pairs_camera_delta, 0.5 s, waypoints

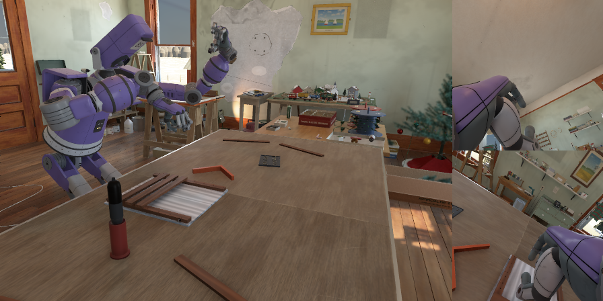R -169 -64 1149, 15 95 28, 90 -1 -44, 14, tips 17 26 107, 17 67 108, 6 43 74, -10 40 66. L -61 -471 1329, -33 52 -79, -7 82 57, 23, tips 16 -20 106, 17 -73 108, 6 -44 74, -10 -40 66. Base. Camera 1237, 2 -96 -29

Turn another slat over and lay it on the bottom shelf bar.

R: position x=+0 y=+1 z=+0 grip=+1 thumb thumb_x=+0 thumb_y=+0 thumb_z=+0 index index_x=+0 index_y=+0 index_z=+0 middle middle_x=+0 middle_y=+0 middle_z=+0 ring ring_x=+0 ring_y=+0 ring_z=+0 | L: position x=+0 y=+0 z=+0 grip=-1 thumb thumb_x=+0 thumb_y=+0 thumb_z=+0 index index_x=+0 index_y=+0 index_z=+0 middle middle_x=+0 middle_y=+0 middle_z=+0 ring ring_x=+0 ring_y=+0 ring_z=+0 | base forward=+52 left=+84 turn_left=+0.1
